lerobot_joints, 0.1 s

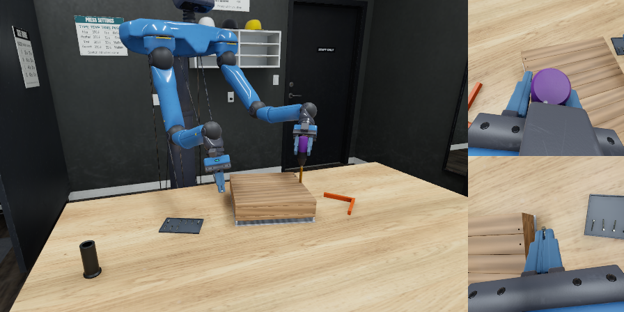R joints 9 13 97 -5 -85 -154, 588 -317 891, 39 -15 -91, -57 -82 -10, 2. L joints -5 39 62 44 -76 -62, 726 11 997, 33 -70 -63, -91 -42 -1, 41. Torso joints 704. Base. Camera 1286 -963 1317, -67 68 -30, 72 70 -1
{"right_j1.pos": 9.0, "right_j2.pos": 12.8, "right_j3.pos": 96.8, "right_j4.pos": -5.2, "right_j5.pos": -85.5, "right_j6.pos": -153.7, "right_grip.pos": 2, "left_j1.pos": -4.9, "left_j2.pos": 39.3, "left_j3.pos": 62.3, "left_j4.pos": 43.6, "left_j5.pos": -75.8, "left_j6.pos": -61.8, "left_grip.pos": 43, "t1.pos": 704.4, "forward.pos": 0.0, "left.pos": 0.0, "turn_left.pos": 0.0}

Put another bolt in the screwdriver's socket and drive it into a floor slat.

{"right_j1.pos": 1.5, "right_j2.pos": 7.6, "right_j3.pos": 101.9, "right_j4.pos": -12.1, "right_j5.pos": -74.3, "right_j6.pos": -150.4, "right_grip.pos": 3, "left_j1.pos": -5.0, "left_j2.pos": 39.3, "left_j3.pos": 61.7, "left_j4.pos": 43.2, "left_j5.pos": -75.3, "left_j6.pos": -62.1, "left_grip.pos": 33, "t1.pos": 704.2, "forward.pos": 0.1, "left.pos": 0.1, "turn_left.pos": 0.0}
